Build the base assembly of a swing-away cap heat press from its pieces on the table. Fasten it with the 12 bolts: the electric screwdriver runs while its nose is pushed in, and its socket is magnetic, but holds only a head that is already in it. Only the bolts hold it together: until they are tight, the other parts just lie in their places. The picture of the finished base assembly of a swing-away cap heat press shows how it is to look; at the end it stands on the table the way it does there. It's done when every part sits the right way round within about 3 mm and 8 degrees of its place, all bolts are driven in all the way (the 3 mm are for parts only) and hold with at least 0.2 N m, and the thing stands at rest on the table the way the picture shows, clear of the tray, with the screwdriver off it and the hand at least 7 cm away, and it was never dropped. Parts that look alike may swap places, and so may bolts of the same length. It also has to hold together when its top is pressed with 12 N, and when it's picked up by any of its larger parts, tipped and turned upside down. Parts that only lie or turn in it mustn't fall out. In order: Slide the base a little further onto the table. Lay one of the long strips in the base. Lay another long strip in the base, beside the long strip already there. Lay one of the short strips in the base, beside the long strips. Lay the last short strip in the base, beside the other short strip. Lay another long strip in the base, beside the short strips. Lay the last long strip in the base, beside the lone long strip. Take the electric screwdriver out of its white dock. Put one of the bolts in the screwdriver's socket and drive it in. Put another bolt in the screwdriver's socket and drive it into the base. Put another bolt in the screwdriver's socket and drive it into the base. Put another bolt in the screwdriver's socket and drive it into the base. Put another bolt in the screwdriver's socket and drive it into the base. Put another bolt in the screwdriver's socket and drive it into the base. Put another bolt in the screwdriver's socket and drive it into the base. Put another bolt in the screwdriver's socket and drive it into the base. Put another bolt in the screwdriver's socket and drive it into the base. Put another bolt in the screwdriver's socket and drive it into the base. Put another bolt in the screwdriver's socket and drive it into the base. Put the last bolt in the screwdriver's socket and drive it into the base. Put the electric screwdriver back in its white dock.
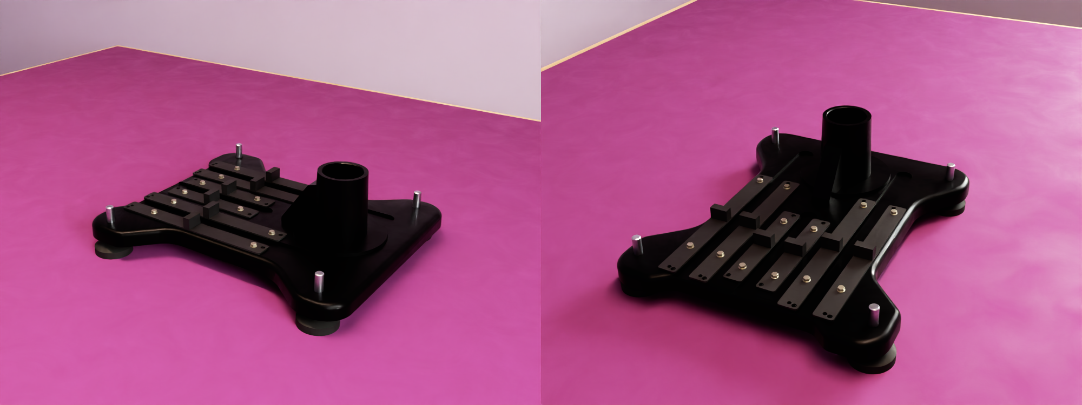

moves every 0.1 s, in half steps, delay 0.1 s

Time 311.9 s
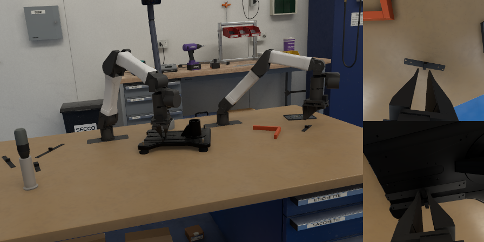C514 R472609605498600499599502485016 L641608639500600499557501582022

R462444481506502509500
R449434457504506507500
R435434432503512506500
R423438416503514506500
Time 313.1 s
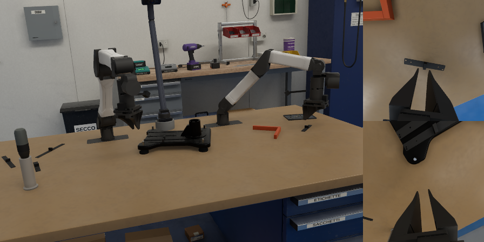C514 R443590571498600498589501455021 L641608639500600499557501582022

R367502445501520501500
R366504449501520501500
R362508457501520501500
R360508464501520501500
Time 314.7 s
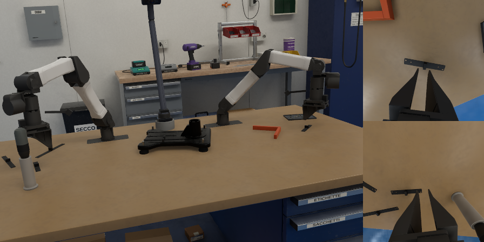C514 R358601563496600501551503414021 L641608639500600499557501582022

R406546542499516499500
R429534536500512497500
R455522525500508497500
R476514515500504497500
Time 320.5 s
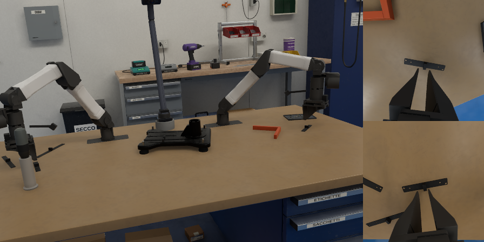C514 R344614569497600502542504409021 L641608639500600499557501582022

R504526496499500499500
R503518497
hold
hold
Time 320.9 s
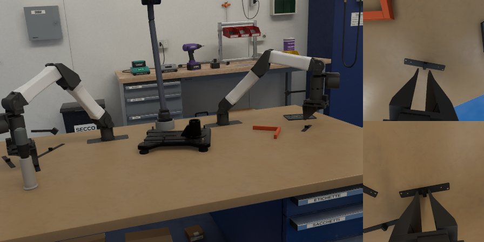C514 R345618569497600502543503410021 L641608639500600499557501582022

hold
hold
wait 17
R503504497500500497478
hold
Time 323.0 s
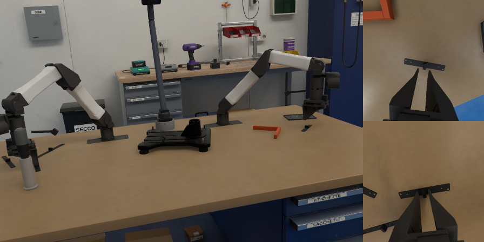C514 R345618569497600502543503410021 L641608639500600499557501582022

hold
hold
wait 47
R506494503501500499500
R511476511506498494500
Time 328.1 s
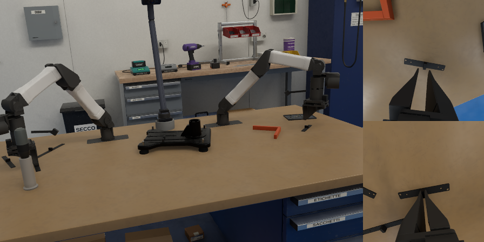C514 R345618569497600502543503410006 L641608639500600499557501582022

R520456514507488493500
R531432512507472493500
R549424502506452494500
R569426491501434496500
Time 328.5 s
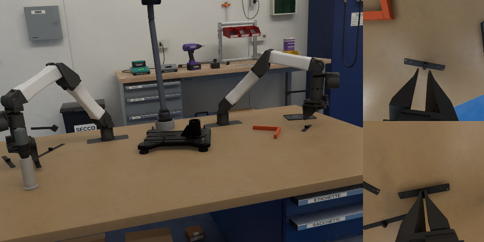C514 R347611569498600503550504413006 L641608639500600499557501582022

R586436485501422496500
R595444485501416496500
R596446487503414497500
R598446488503414497500
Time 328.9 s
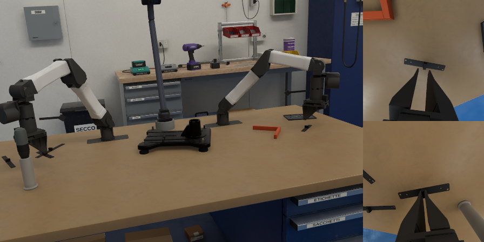C514 R361603565497600502578503437006 L641608639500600499557501582022

R596446492503414497500
R591446498503416497500
R588448503501416499500
R585452503500416500500
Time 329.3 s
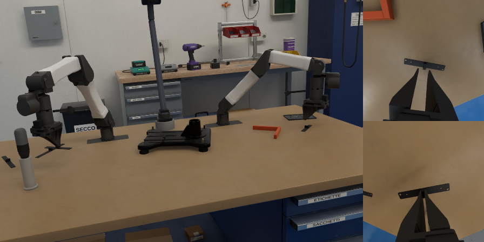C514 R375596562497600500596503473006 L641608639500600499557501582022

R585460503500414500500
R583472502500414500500
R582482503500416500500
R581488508500416500500
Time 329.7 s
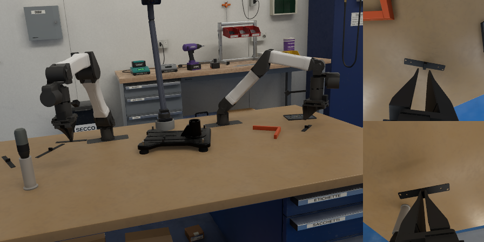C514 R389591562497600498599503513006 L641608639500600499557501582022

R579492509500416500500
R579492509499416501500
R581494511499416501500
R582494512499416501500
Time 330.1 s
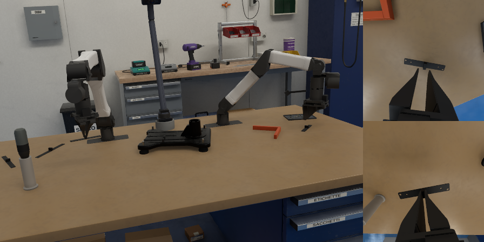C514 R402590564498600498587503550006 L641608639500600499557501582022

R580494516499414501500
R580494519499414501500
R578494522499414501500
R576494520499416501500
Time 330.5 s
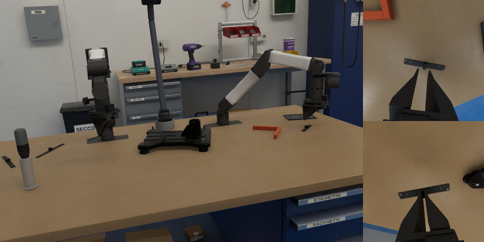C514 R415589567499600497560503580006 L641608639500600499557501582022

R575492522499416501500
R575492525499416501500
R573492529499416501500
R573494534499416501500
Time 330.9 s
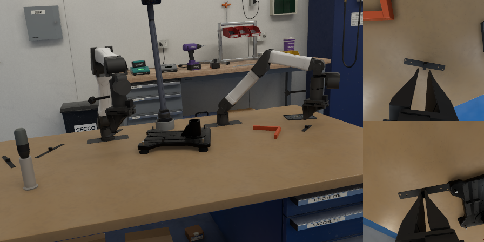C514 R429589573499600497520503598006 L641608639500600499557501582022

R572494536499416501500
R572494536499416501500
R572494536496416501500
R575496536496414501500
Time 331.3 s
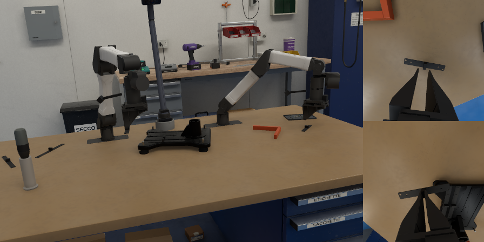C514 R439588578500600497485503599006 L641608639500600499557501582022

R576502537494414500500
R580510539494414500500
R579520543494416500500
R576528549496416499500
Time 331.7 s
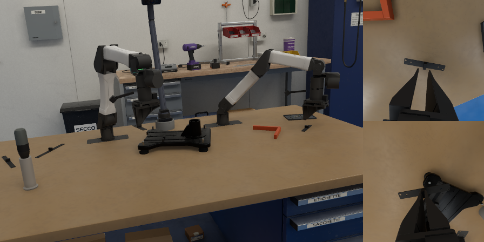C514 R450589586501600497447503585006 L641608639500600499557501582022

R570532554496416499500
R566536558496416499500
R563538564496416499500
R560540567496418499500
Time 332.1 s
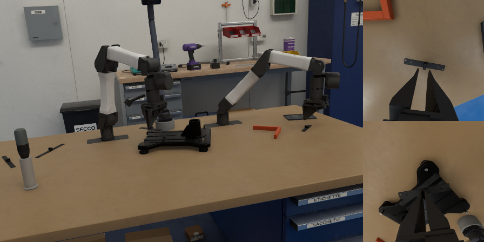C514 R459595597501600498419502558006 L641608639500600499557501582022

R556536565496424499500
R549532561497432497500
R542530551497442497500
R531530543497456497500
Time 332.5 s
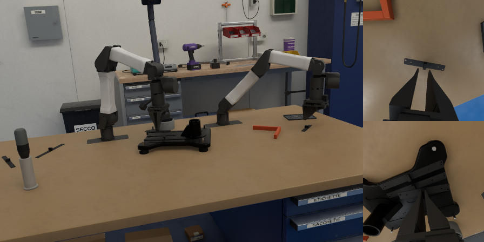C514 R465601607501600499404501528006 L641608639500600499557501582022

R520528531499470499500
R510524521499482501500
R506516511
hold
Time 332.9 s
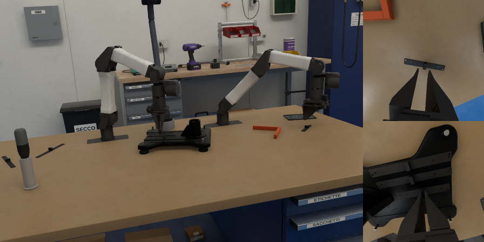C514 R467605612500600499401500516006 L641608639500600499557501582022

hold
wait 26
R501502496497500500500
R501504493
R500508492496502501500
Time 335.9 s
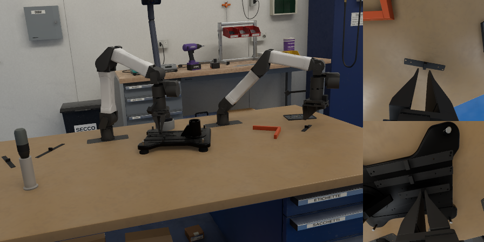C514 R467605613500600499401500515006 L641608639500600499557501582022

R500510489494502503500
R499512490
R499512490494502503500
hold
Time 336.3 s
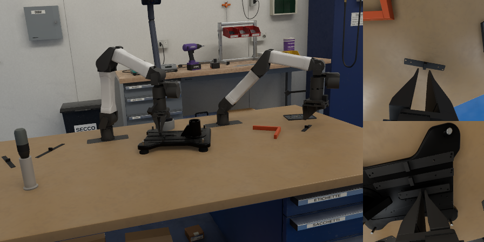C514 R467607612498600498401499516006 L641608639500600499557501582022

R500508494
hold
hold
hold
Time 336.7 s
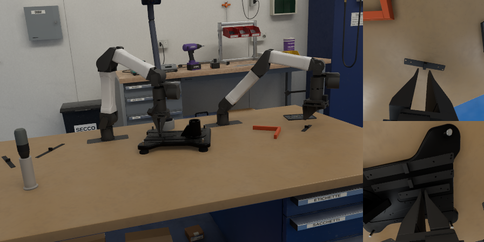C514 R467608611498600497401498515006 L641608639500600499557501582022

hold
hold
R499502496499502501500
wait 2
R500500497
hold
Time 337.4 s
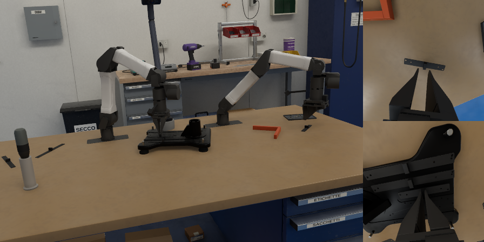C514 R467608611498600497401498516006 L641608639500600499557501582022

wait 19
R501500496497502500500
R503500494
R503502494
R501504496
R500506494
R499506496497504500500
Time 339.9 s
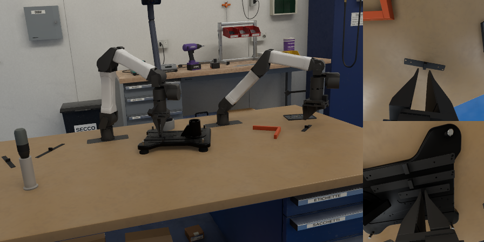C514 R467608611498600497401498516006 L641608639500600499557501582022

R500506497
R504504501
R501502501
R497502503499502499500
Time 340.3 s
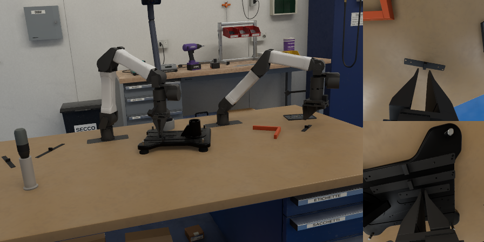C514 R467609611497600496401498516006 L641608639500600499557501582022

R494502500499500499500
R490502496499498499500
R490502490
R493502487500498503500
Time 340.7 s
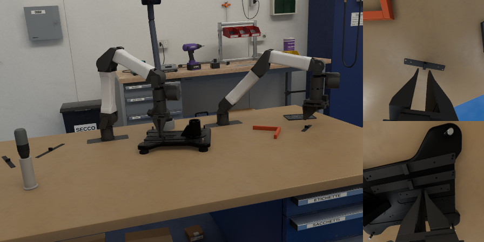C514 R466609611499600496401500516006 L641608639500600499557501582022

R497504489501500504500
R501504490500502506500
R503504494
R504504499
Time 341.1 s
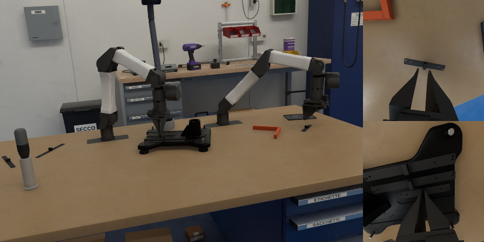C514 R467609611497600498401498516006 L641608639500600499557501582022

R504502501
R503502503
R500502500
R499500496499500499500
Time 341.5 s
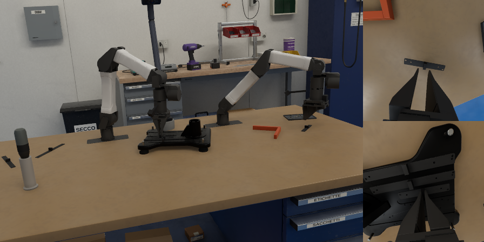C514 R467609611497600496401497516006 L641608639500600499557501582022

R497500494
R497502494499500499500
hold
hold
hold
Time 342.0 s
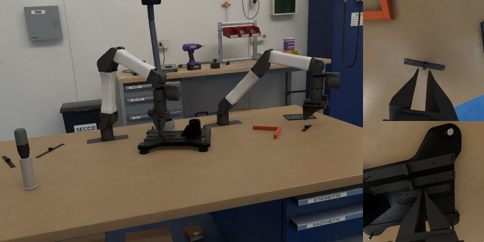C514 R467609611497600496401498517006 L641608639500600499557501582022

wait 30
R500500497
R500500497499500501514
R500500497499500501511
hold
hold
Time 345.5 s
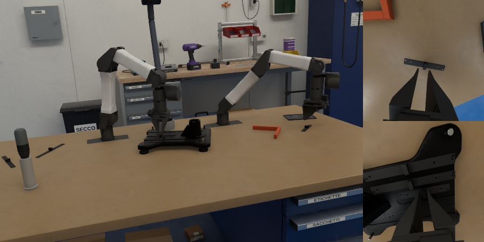C514 R467609611497600496401498517017 L641608639500600499557501582022

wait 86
R494492500499502501500
R486480503500506506500
R477466497501516507500
R466454483500534506500
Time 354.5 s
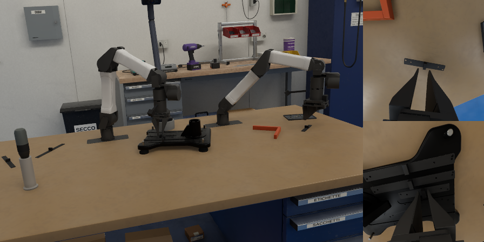C514 R466607611497600496402498518017 L641608639500600499557501582022

R455456466499554501500
R442464450497572500500
R433476440497582500500
R427484437497586500500
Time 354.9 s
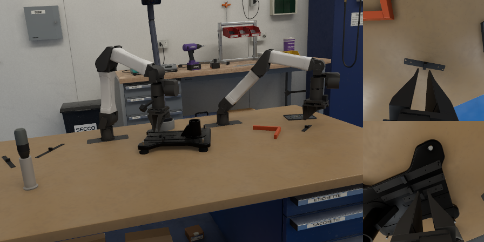C514 R460602604497600497410498543017 L641608639500600499557501582022

R421488440497586500500
R418492446497586500500
R416492451497584500500
R415492457496584499500
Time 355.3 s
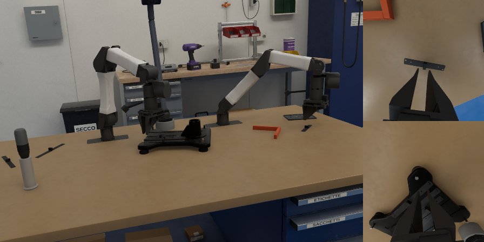C514 R449601594495600497435499576017 L641608639500600499557501582022

R414492461496584499500
R417494467497584500500
R417494473499586499500
R417494478499586499500
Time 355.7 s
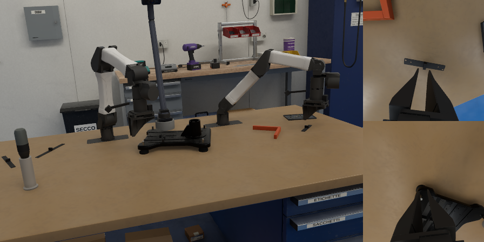C514 R436600588495600498470501595017 L641608639500600499557501582022

R417494481499586499505
R420496484497586500500
R422496487497584500500
R425496490497584500500
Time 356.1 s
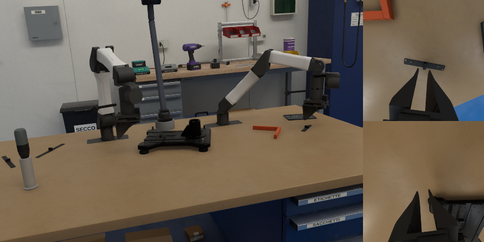C514 R422600584495600498515502599022 L641608639500600499557501582022

R425494492497584500500
R424492497499586499500
R424492502499586499500
R425494507499586499500
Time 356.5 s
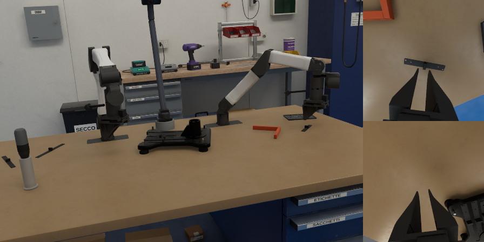C514 R410599582494600499553504585022 L641608639500600499557501582022

R429494511499584499500
R432494511499584499500
R433494512496584499500
R436496512496584499500
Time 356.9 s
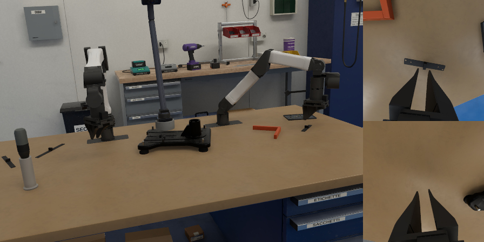C514 R398598583494600500582505557022 L641608639500600499557501582022

R439500512496586499500
R442508512496586499500
R443512514496586499500
R445514515496586499500
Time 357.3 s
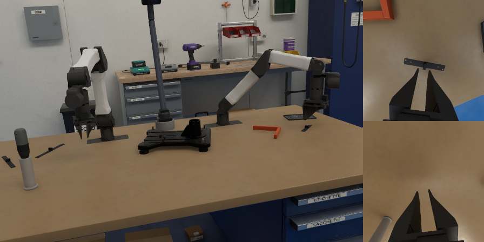C514 R389599585494600501597505525022 L641608639500600499557501582022

R445512515496586499500
R445512515496586499500
R445512515497584500500
R445514518497584500500
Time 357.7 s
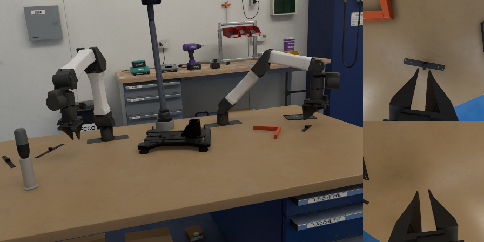C514 R379600588494600502599506485022 L641608639500600499557501582022

R445514521497584500500
R443512522496586501500
R443512522496586501500
R445512524496586501500
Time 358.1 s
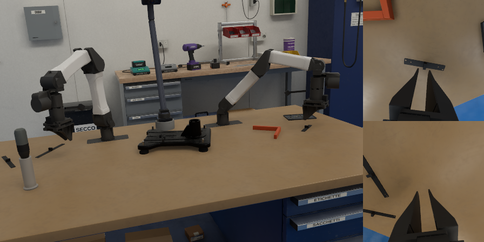C514 R369602593495600503582506443022 L641608639500600499557501582022

R445514526496586501500
R443514531496584501500
R442512532496584501500
R443510534496584501500
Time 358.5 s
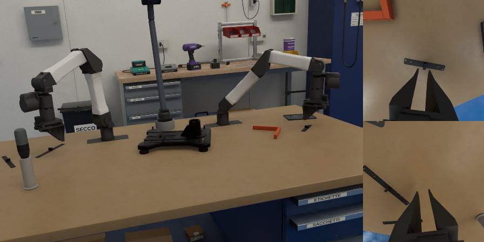C514 R361603598495600504557506418022 L641608639500600499557501582022

R445510535496584501500
R446512536496586501500
R449514539496586501500
R449516542496586501500
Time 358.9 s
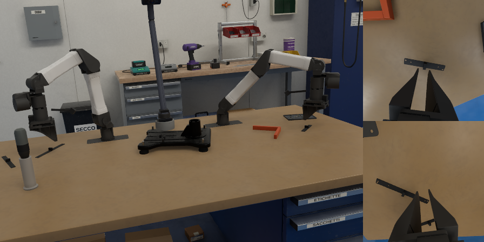C514 R351605606496600505515505401022 L641608639500600499557501582022

R449514545496584501500
R449512548496580501500
R453508546497572503500
R460508545499562501500
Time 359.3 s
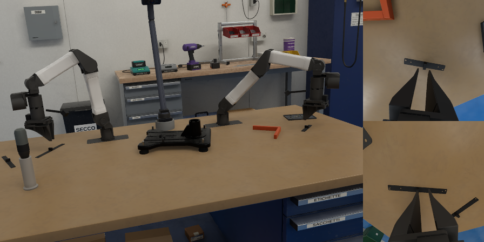C514 R344606614497600505478504403022 L641608639500600499557501582022

R471508537499546501500
R481508527499530499500
R490506515
hold
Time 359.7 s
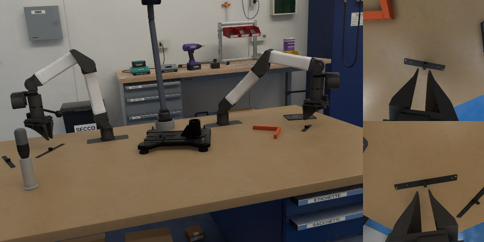C514 R341607619498600506463504407022 L641608639500600499557501582022

hold
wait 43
L501500499501496499500
L503498497501484496500
L503496497503468494500
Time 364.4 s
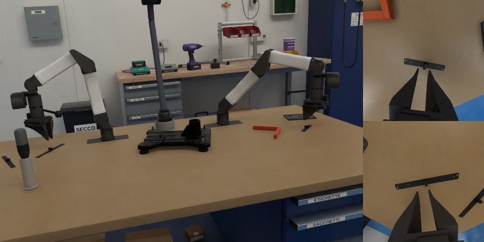C514 R341607619498600506462505407022 L641608639500600500555500584022

L504498496503450492500
L504498496504434490500
L503500494503422489500
L506500494504414487510
